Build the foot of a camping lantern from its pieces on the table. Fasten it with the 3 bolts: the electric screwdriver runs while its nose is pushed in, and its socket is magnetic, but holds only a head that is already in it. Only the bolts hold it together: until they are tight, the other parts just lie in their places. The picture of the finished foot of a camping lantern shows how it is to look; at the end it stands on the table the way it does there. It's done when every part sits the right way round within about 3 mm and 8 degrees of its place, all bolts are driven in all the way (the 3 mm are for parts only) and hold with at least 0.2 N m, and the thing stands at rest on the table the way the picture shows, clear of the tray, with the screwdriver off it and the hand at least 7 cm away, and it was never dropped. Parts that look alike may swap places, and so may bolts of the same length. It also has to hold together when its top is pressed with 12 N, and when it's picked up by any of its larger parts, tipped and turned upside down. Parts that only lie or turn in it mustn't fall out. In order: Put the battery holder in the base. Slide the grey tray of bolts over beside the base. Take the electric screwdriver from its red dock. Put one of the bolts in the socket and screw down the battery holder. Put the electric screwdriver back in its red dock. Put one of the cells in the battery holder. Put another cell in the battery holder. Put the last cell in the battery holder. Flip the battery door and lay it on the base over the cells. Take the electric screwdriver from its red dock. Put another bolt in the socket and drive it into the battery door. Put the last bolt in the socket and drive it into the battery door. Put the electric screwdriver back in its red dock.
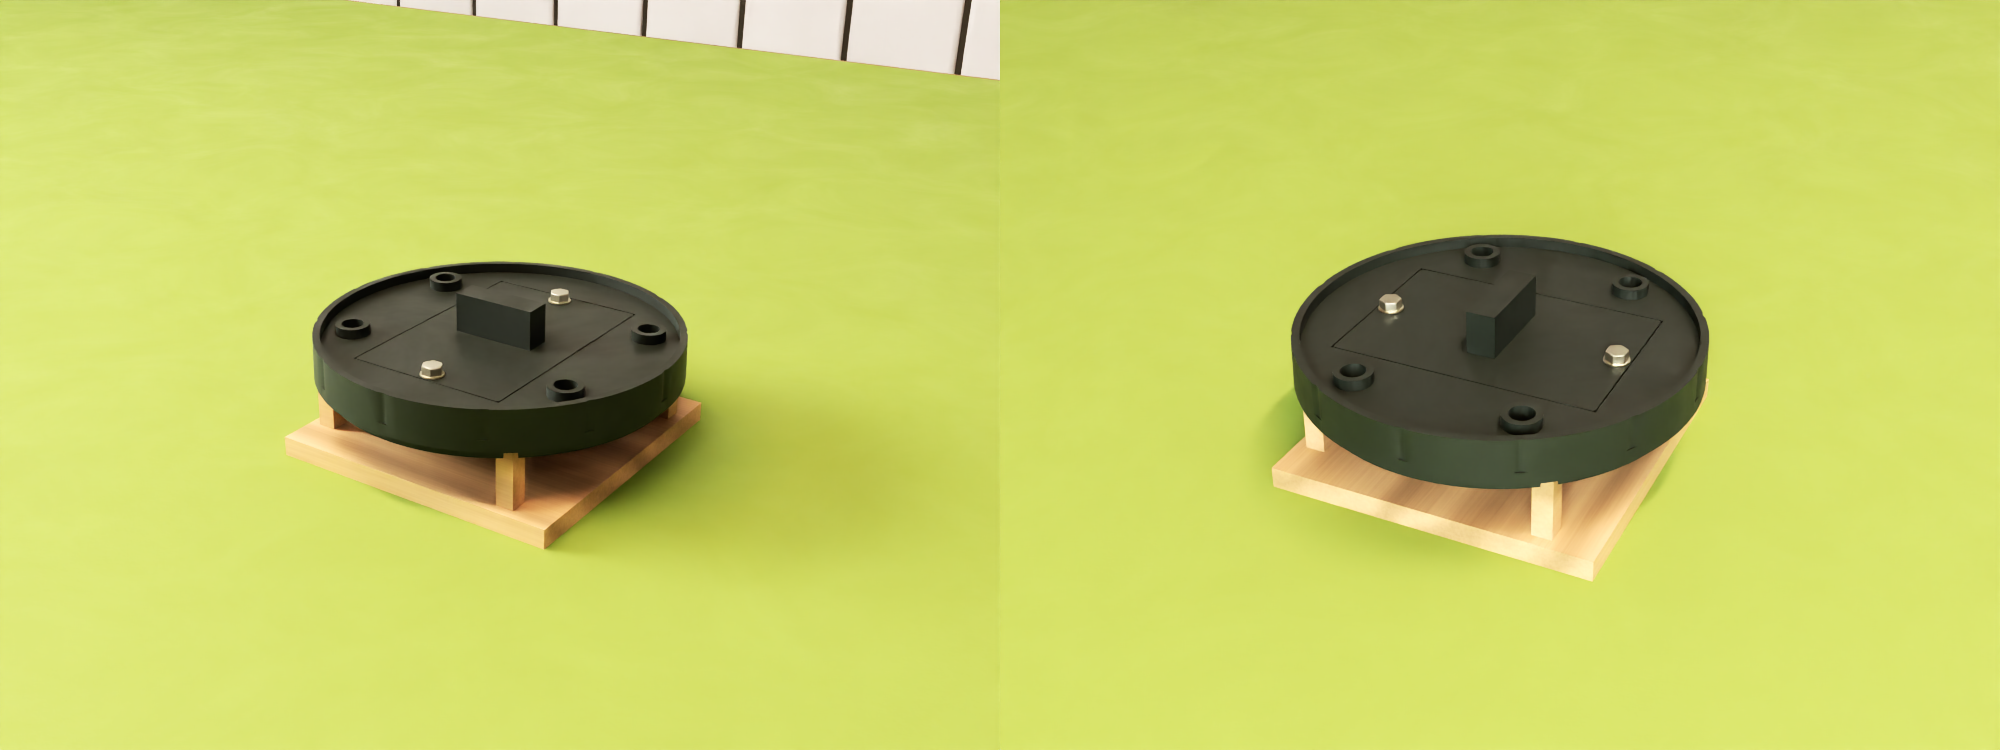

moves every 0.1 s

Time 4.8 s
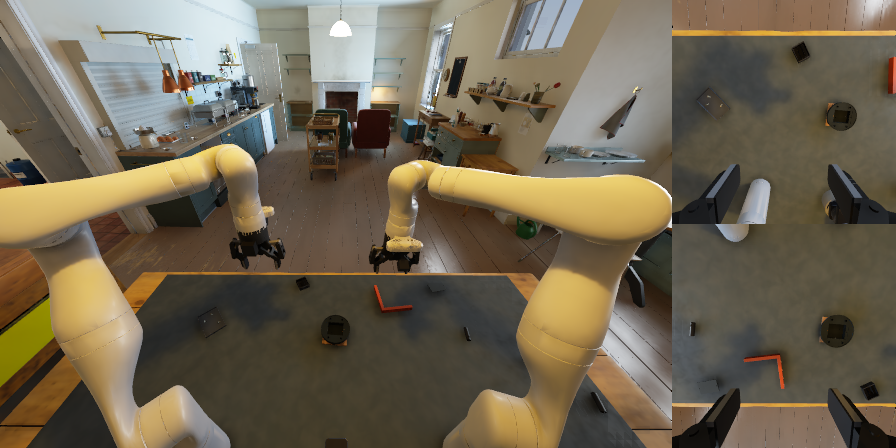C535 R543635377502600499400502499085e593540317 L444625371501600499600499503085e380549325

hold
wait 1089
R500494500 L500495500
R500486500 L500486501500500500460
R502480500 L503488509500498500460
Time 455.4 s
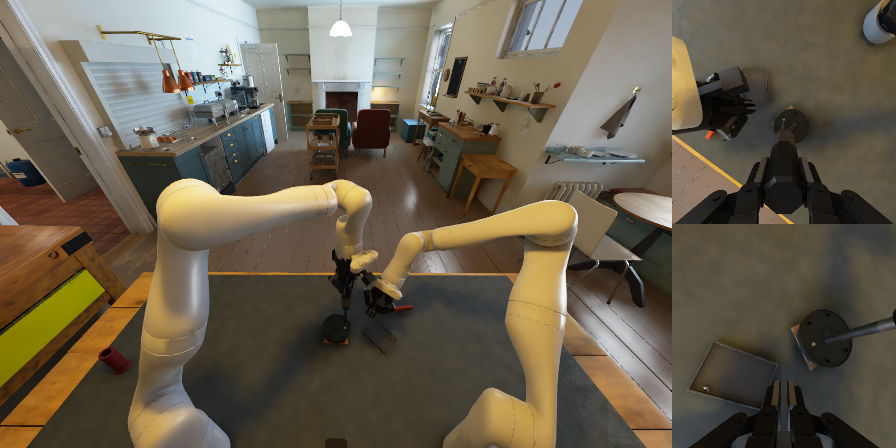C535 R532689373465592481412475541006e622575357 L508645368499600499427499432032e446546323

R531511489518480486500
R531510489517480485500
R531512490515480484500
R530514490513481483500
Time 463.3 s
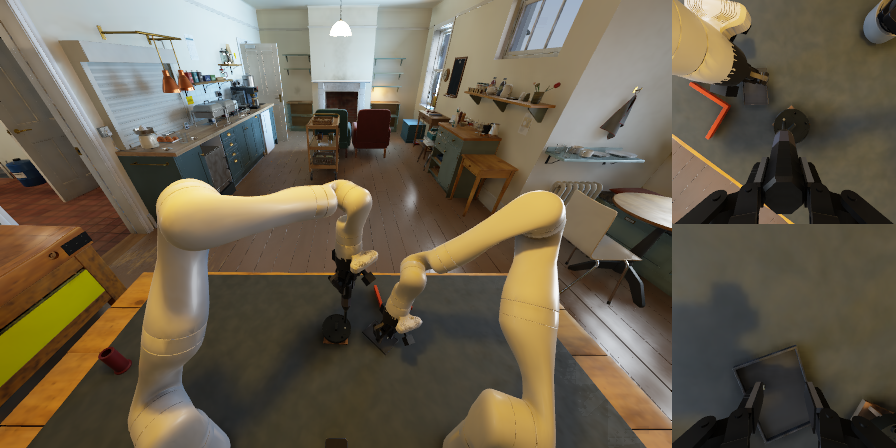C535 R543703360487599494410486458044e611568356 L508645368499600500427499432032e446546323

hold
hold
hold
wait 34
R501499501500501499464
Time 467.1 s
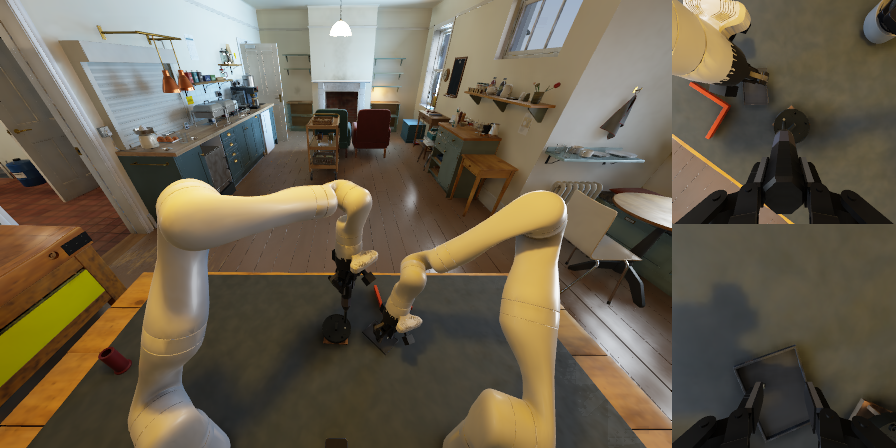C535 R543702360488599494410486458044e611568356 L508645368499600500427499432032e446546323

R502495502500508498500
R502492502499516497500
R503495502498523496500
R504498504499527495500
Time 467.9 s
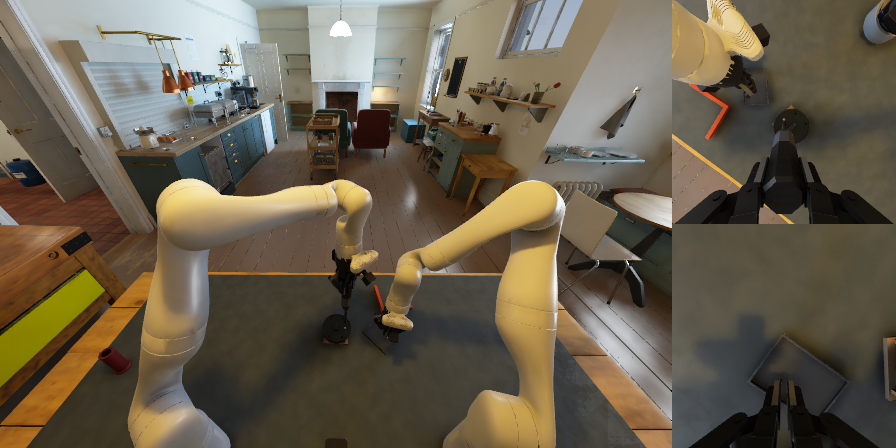C535 R547701363496600497403497525006e598559350 L508645368499600500427499432032e446546323

R505501503501528496500
R505501503501528496500
R505501503501528496500
R504501504502527496500
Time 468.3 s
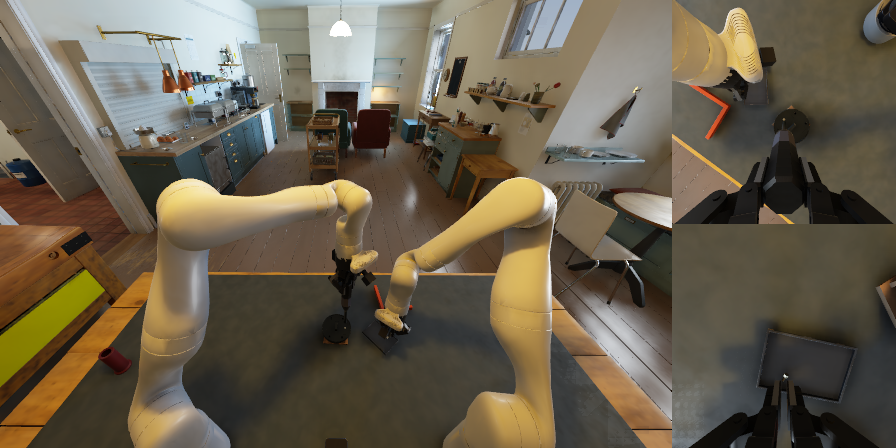C535 R549701364501600499422502562006e589555347 L508645368499600499427499432032e446546323

R504502504503527497500
R504503503503525497500
R503506502502518498500
R502507501501511499500
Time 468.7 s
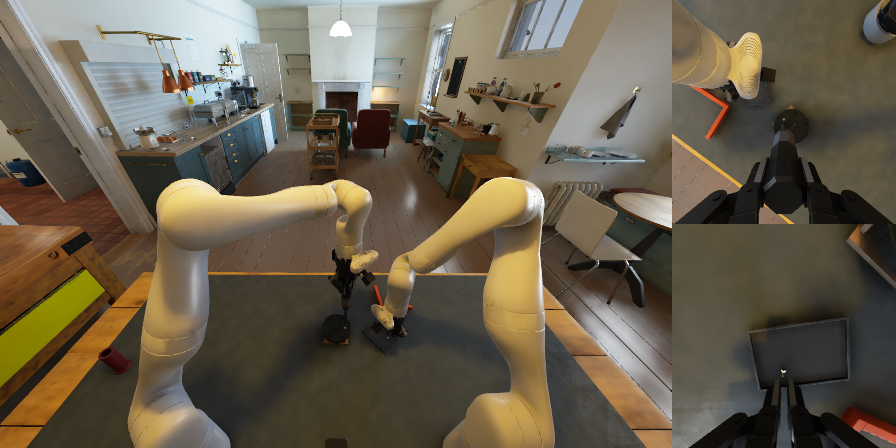C535 R551703365505600501445502584006e581553345 L508645368499600500427499432032e446546323

hold
R500501500
hold
hold
R500500500
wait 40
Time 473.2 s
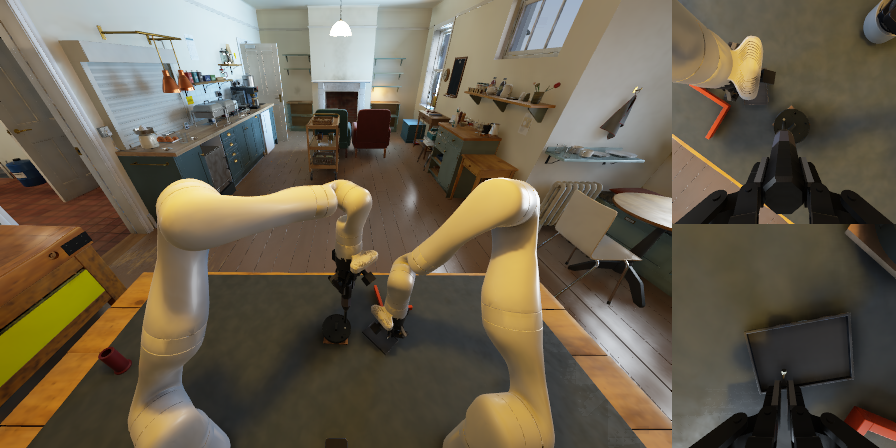C535 R551704365505600501447502585006e579554345 L508645368499600500427499432032e446546323

R498500499500501500505
R494502497499503501500
R491504495498504503500
R491505495498504503500
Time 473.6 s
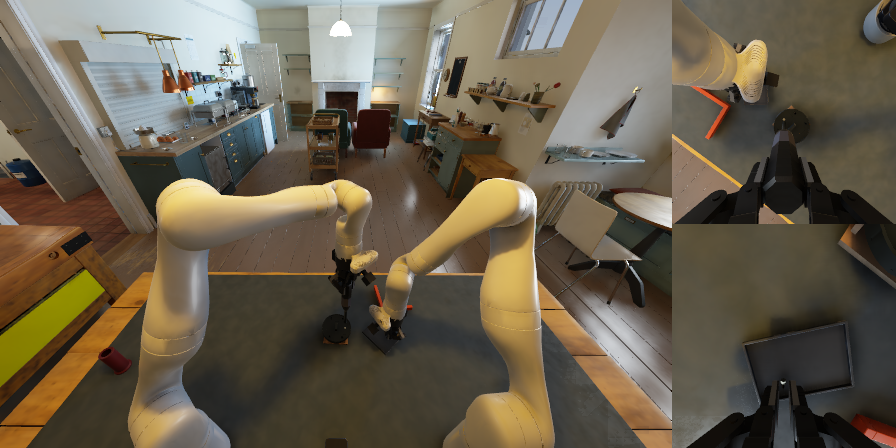C535 R549705363503600499451502587011e579554346 L508645368499600500427499432032e446546323

R493505496498504502500
R495504497
R498504499
R500504500
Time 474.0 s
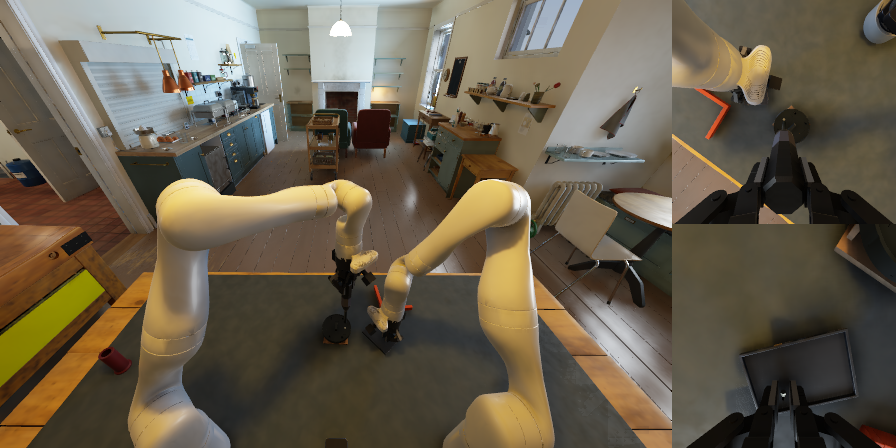C535 R547707363502600498453503588011e578556348 L508645368499600500427499432032e446546323

hold
R500501499
R500501499500500501489
R500500500
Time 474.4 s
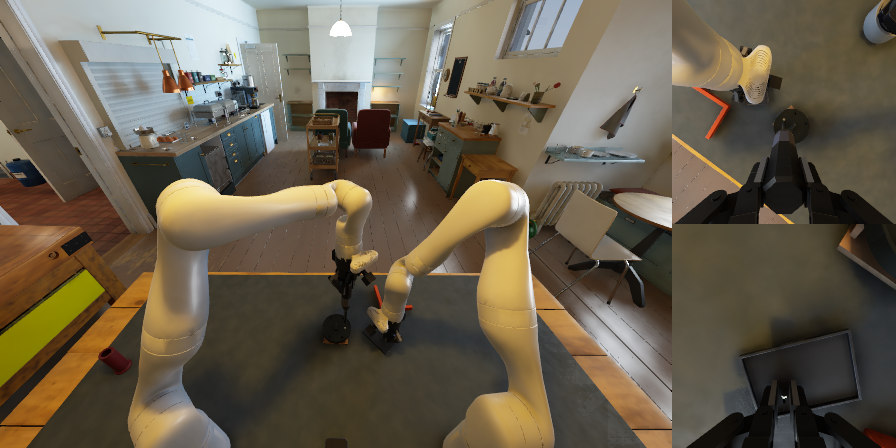C535 R547708362501600498453503588011e578556349 L508645368499600500427499432032e446546323

hold
hold
hold
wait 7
R499499499
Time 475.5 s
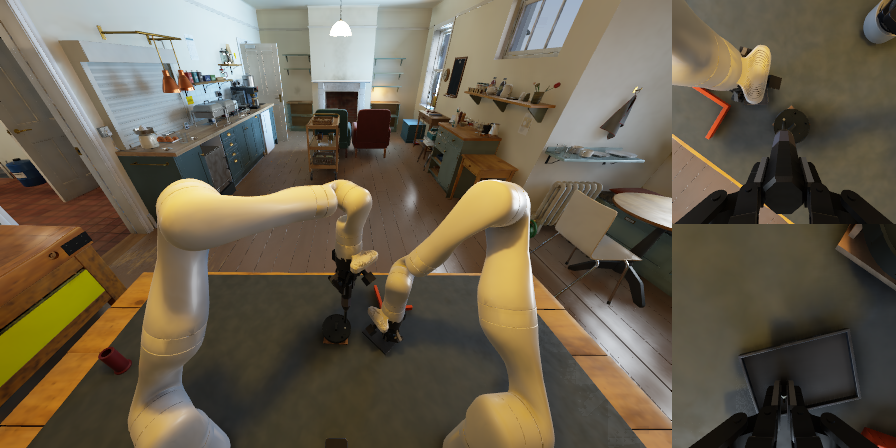C535 R547708362501600498453502588006e578556349 L508645368499600500427499432032e446546323

R498497497
R496497496
R496500496
R497502497
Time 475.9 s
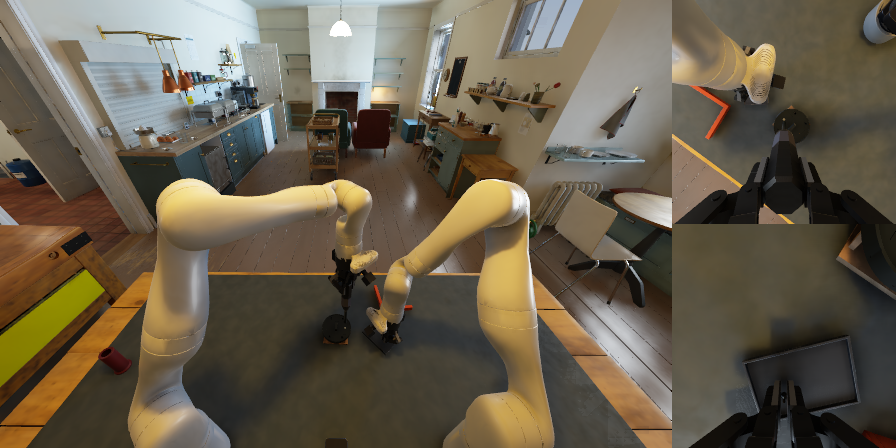C535 R546707361501600498453502588006e577555348 L508645368499600500427499432032e446546323

R499503498
hold
R500501499500500500515
R500500500500500500506
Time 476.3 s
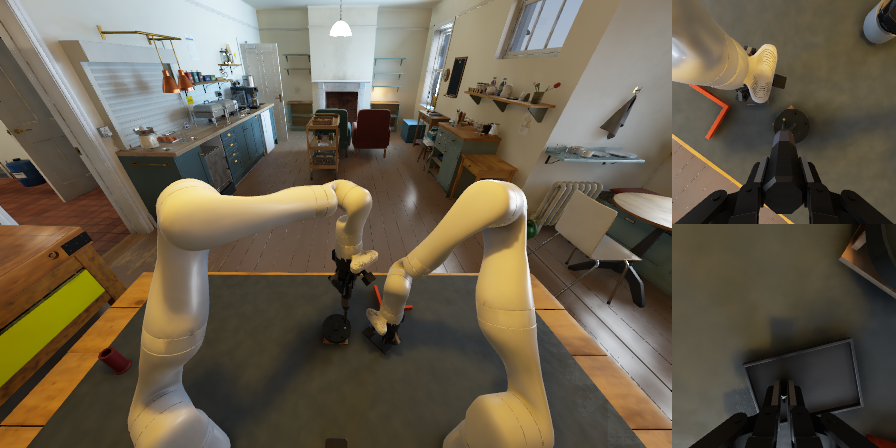C535 R545708361501600498453502588006e576556348 L508645368499600500427499432032e446546323

hold
hold
hold
R500497500
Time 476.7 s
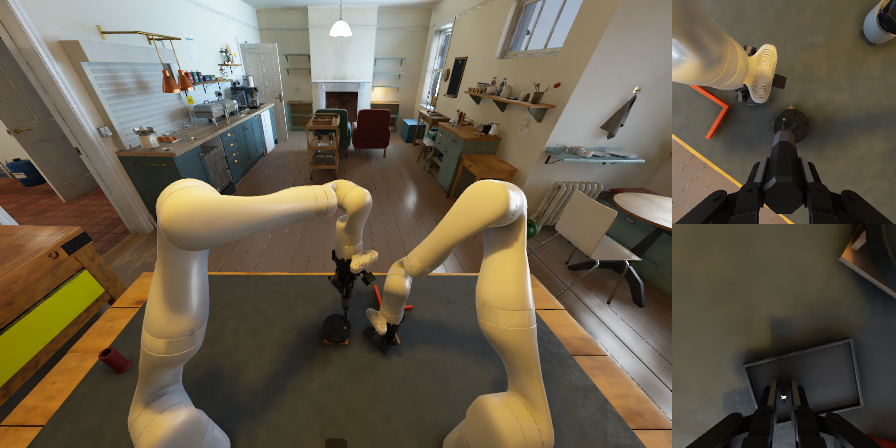C535 R545708361501600498453502588012e576556348 L508645368499600500427499432032e446546323

R501493500500500499496
R504491503501500498500
R508493505502500498500
R510496505502500497500
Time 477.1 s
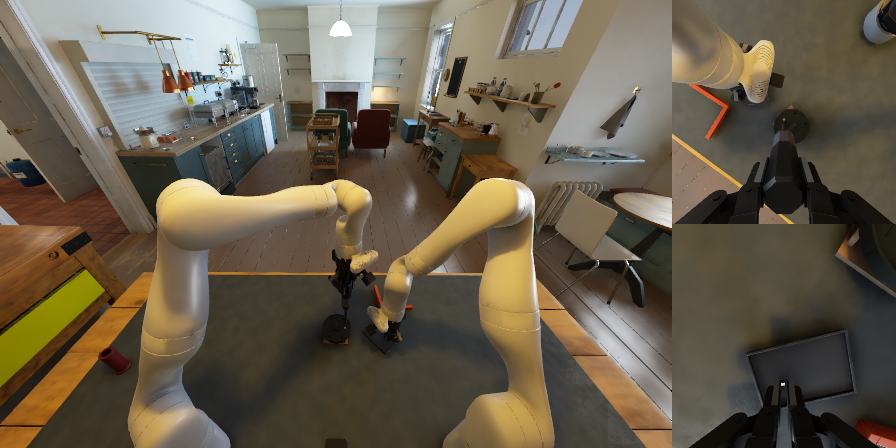C535 R548704362503600500453502588006e577554345 L508645368499600500427499432032e446546323

R509498505501500497500
R505499503
R503500502
R501500500
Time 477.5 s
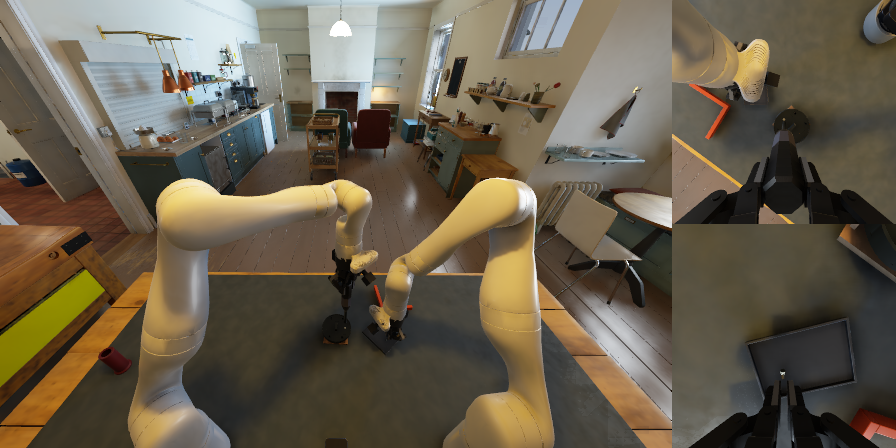C535 R550704363505600500453502588006e577553345 L508645368499600500427499432032e446546323

hold
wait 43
R500501500
R501504500501500500500
R501507499
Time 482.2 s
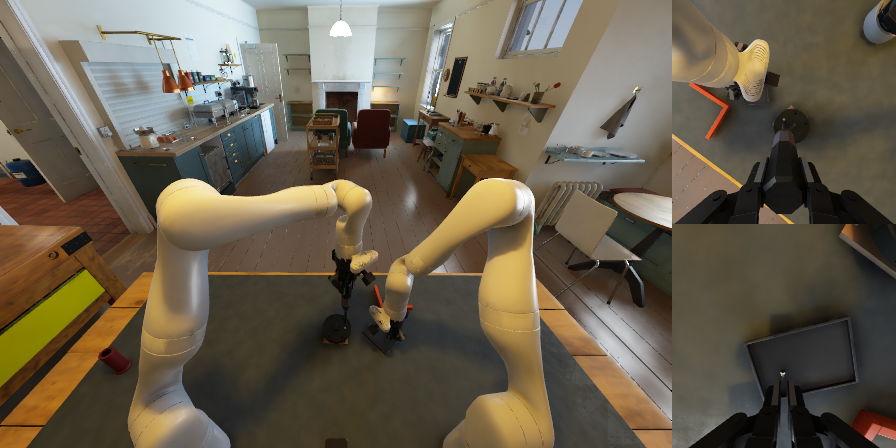C535 R550705363505600501453502588006e577554345 L508645368499600500427499432032e446546323

R500506499
R500504499
R500503500
hold
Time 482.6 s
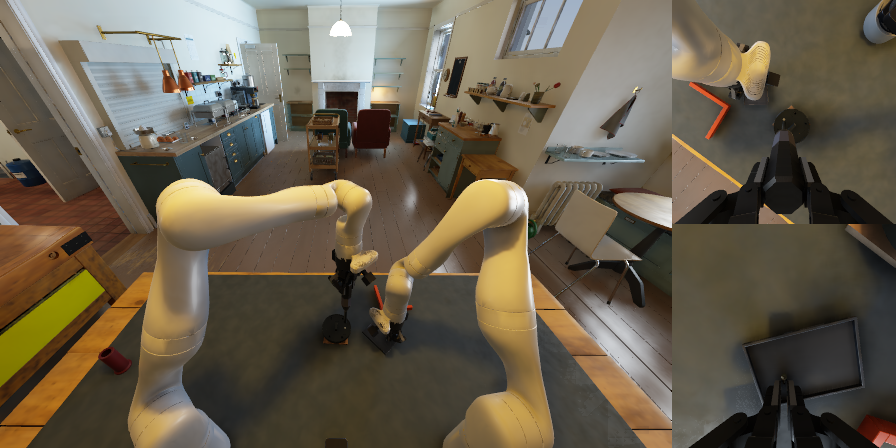C535 R550707363505600501453502588006e575555346 L508645368499600500427499432032e446546323

R499501500
R499502499
R499502499
hold
R500501500
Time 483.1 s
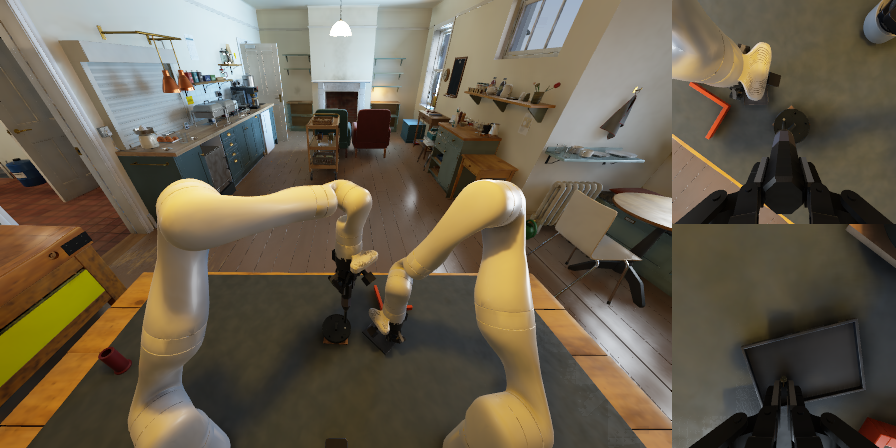C535 R550707363505600501453502588006e574555347 L508645368499600500427499432032e446546323

R500501500500500499495
hold
R500501500500500500500
hold
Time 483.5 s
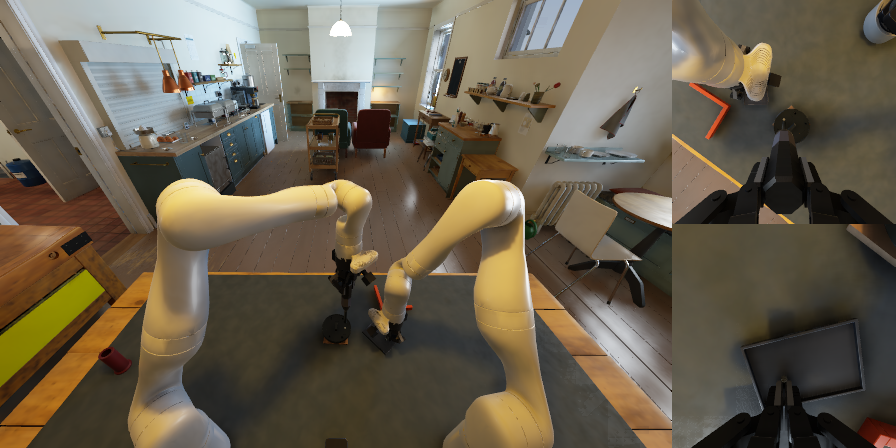C535 R550707363506600501453502588002e574555347 L508645368499600500427499432032e446546323

hold
hold
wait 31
R500496499
R500488499 L500498500
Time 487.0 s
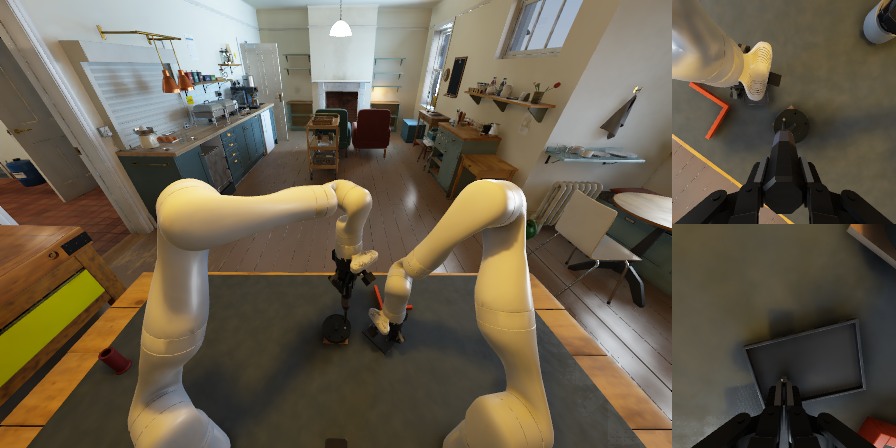C535 R550706362506600501453502588002e574555346 L508645368499600500427499432032e446546323

R500476501 L501492500
R500466501499500501500 L503484500e498500502
R497464501498501506500 L510476499
R493468502496503511500 L517472499
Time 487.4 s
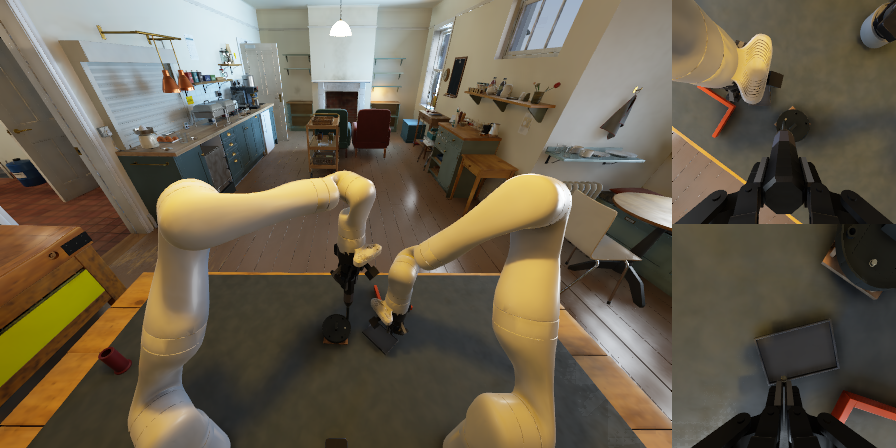C535 R549693362500600500454500589002e584548337 L511638368499600500427499432032e445546323

R490475503494505516500 L520473498
R488479503492505519500 L519478499
R486482504491506522500 L514485500
R485483505490507524500 L510489500
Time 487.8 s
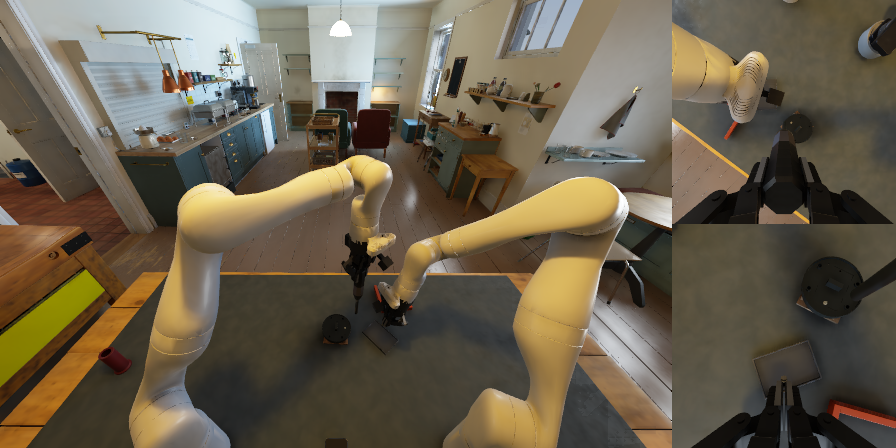C535 R543684363473596491461498592002e605549334 L517629367498600500427499432032e451548325

R484485506489507525500 L507492500
R484488506489506526500 L506494500
R484492505488506526500 L508499500
R484496505488506526500 L510506499
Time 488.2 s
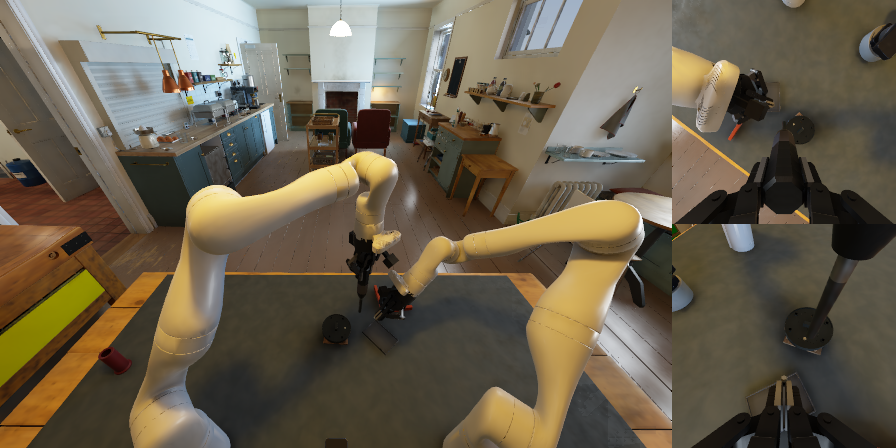C535 R536680365441578481470501595002e631566341 L521628367499600500427499432032e453549325

R484501505487505526500 L508510499
R485505505487505525500 L503510500
R485510505486505525500 L500506501
R485513505486504525500
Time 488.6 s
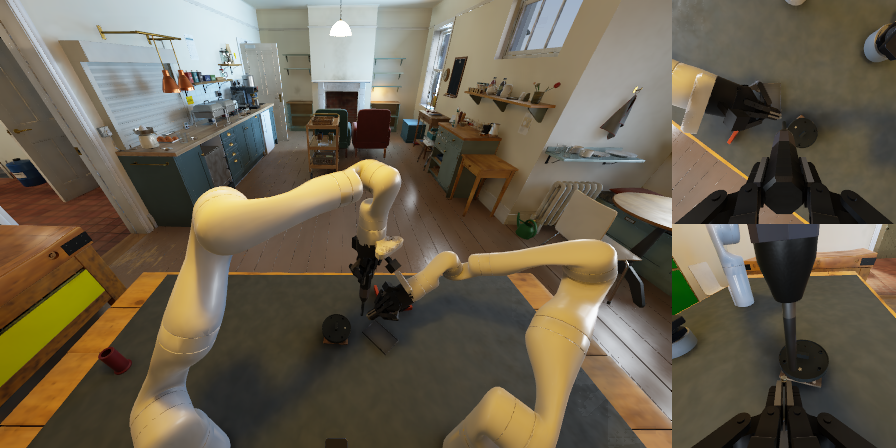C535 R529682367416548473475510596002e653599350 L522632367499600500427499432032e455550326

R486515505486503523500
R487515504487502521500
R490512503490501517500
R493509502493501512500
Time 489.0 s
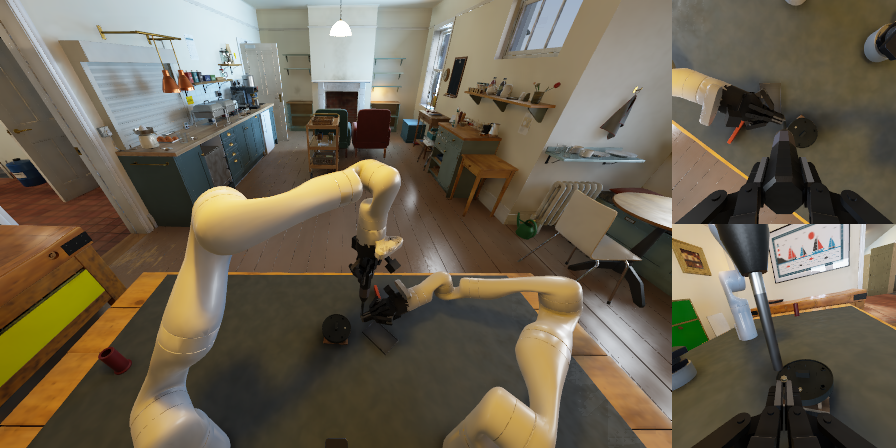C535 R524687368407520470473518595002e661637354 L522632367499600500427499432032e455550326

R496504502496501506500
hold
R499500500
hold
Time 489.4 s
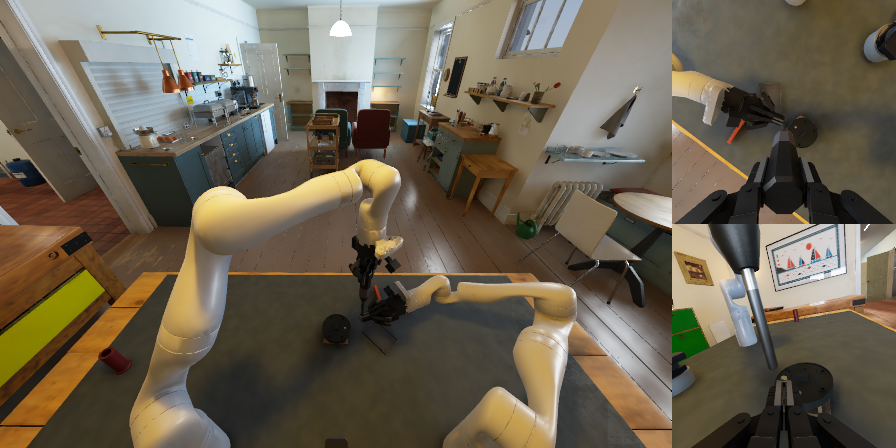C535 R523688369406514470473520594002e661644354 L522632367499600500427499432032e455550326

hold
hold
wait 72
R500499500
R501496499
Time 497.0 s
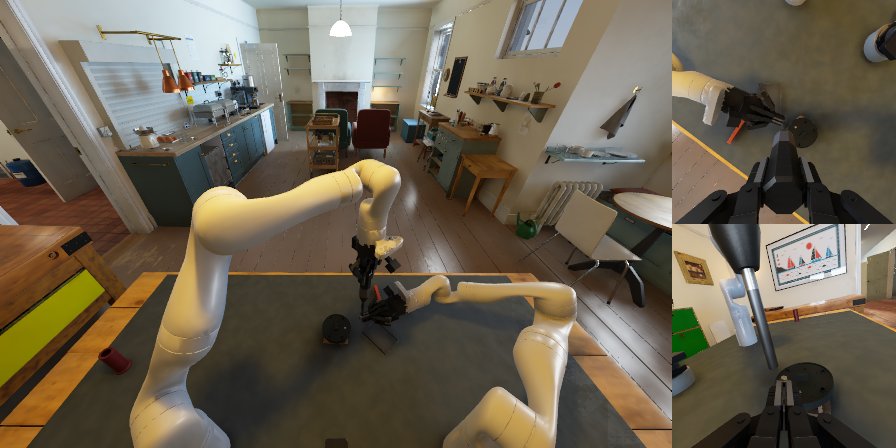C535 R523688368406514470473520594002e661643354 L522632367499600500427499432032e455550326

R502494498
R503493497
R502494498
R502495499
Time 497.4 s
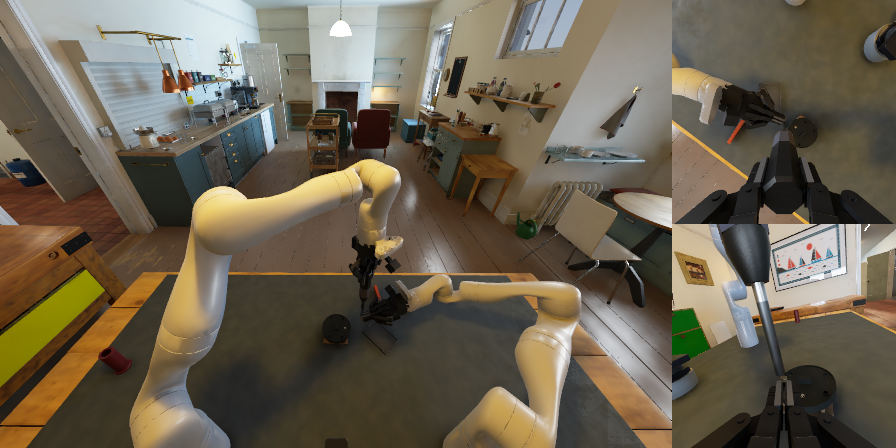C535 R524685367406514470473520594002e662641352 L522632367499600500427499432032e455550326

R501496500
R500497500
R500498499
R499498498
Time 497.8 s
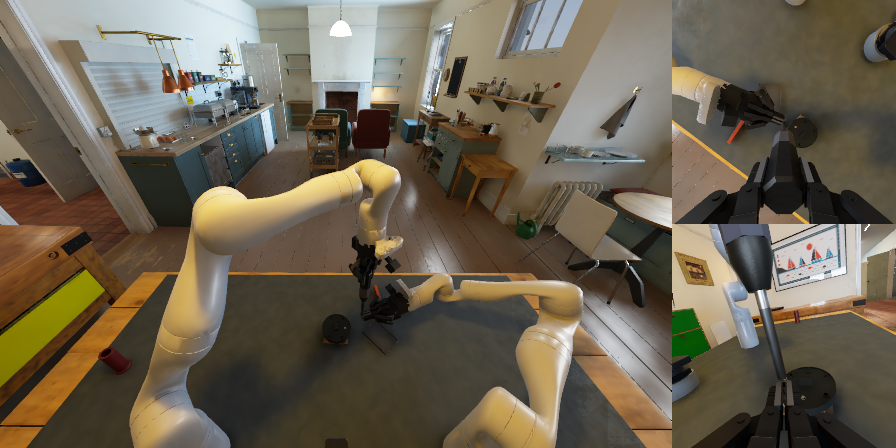C535 R524684367406514470473520594002e662640352 L522632367499600500427499432032e455550326

R499499498
R499500498
R499500498501500500500
R500500499507500498500
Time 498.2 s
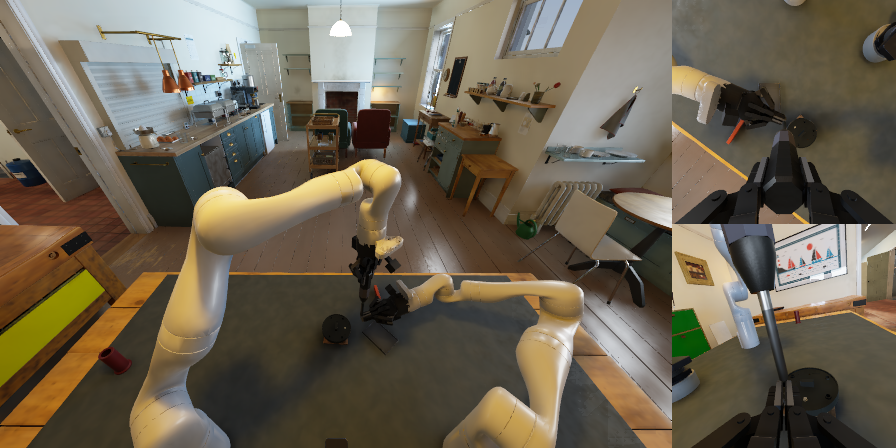C535 R524684366406514470473519594002e662640352 L522632367498600499427498432032e455551326

R500499501513500496500
R501499502516500495500
R501499502514500496500
R501499502508500498500
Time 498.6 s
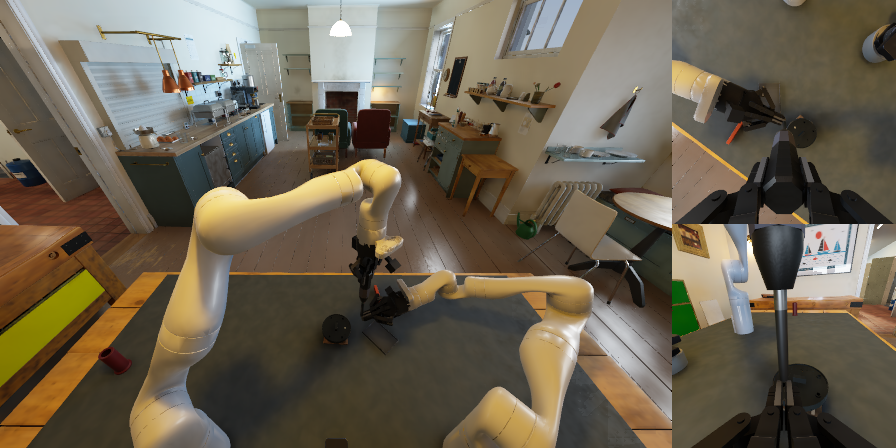C535 R524684367407525474474502596002e663633351 L522632367498600499427498432032e455551327

R500500502 L500498500
hold
hold
R500500500
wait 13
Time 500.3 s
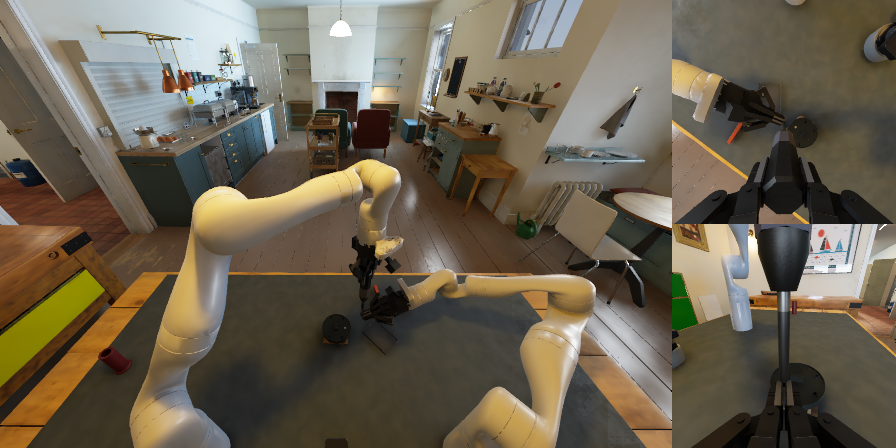C535 R524684368407526475474500596002e663632351 L522632367499600500427499432032e455550326

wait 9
R500501500500500499514
R500501500500500499505
hold
hold
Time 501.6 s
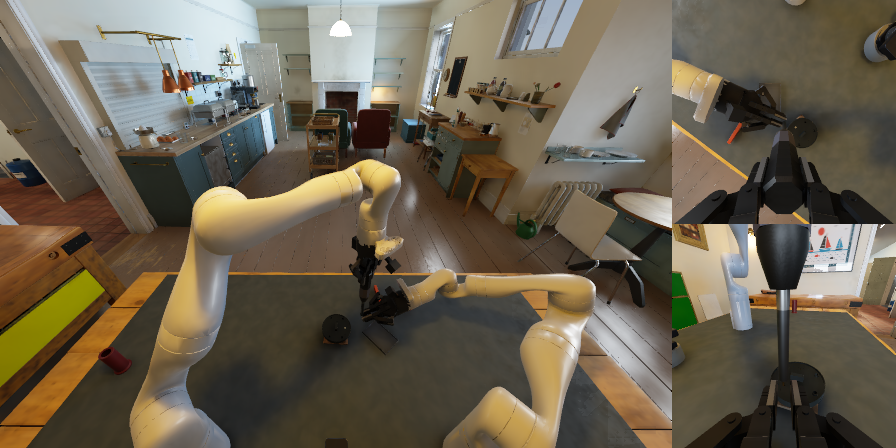C535 R524684368407527475474500596021e663631351 L522632367499600500427499432032e455550326

hold
hold
hold
hold
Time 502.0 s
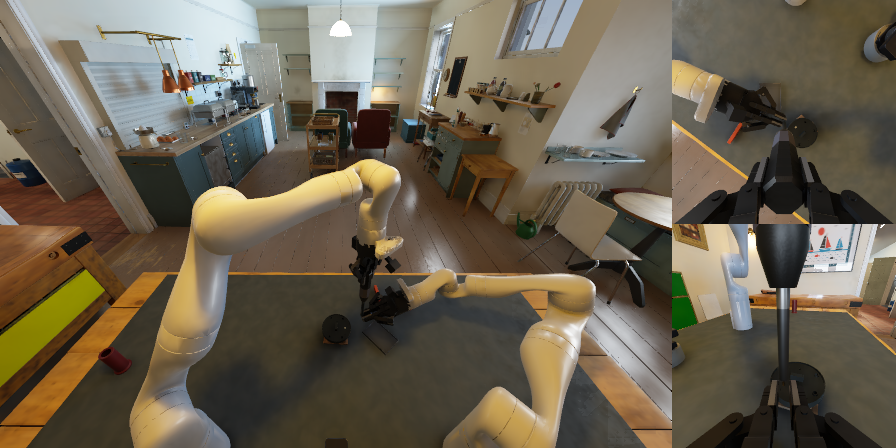C535 R524684368407527475474500596011e663631351 L522632367499600500427499432032e455550326

hold
R504499501
R509499502500500500489
R506503501501500497500
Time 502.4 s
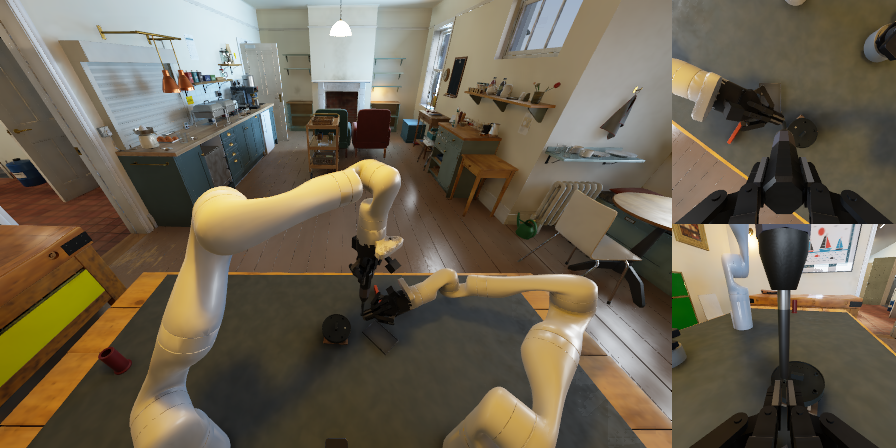C535 R526684368407527475474500596000e664631350 L522632367499600500427499432032e455550326

R495507497502499493500
R484509493503499490500 L494501500
R479511492503500489500 L485503500
R477511491503500488500 L475506502
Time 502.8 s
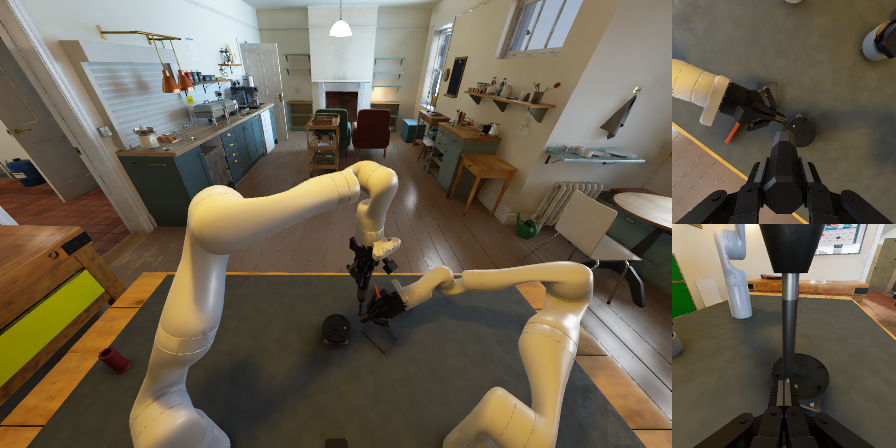C535 R522687367411537475473500596000e657621355 L520633367498600499427498432032e453549325

R477509491503499489500 L469509503
R482507492503499491500 L465511502
R488506494502500493500 L464510502
R493503497 L465509502
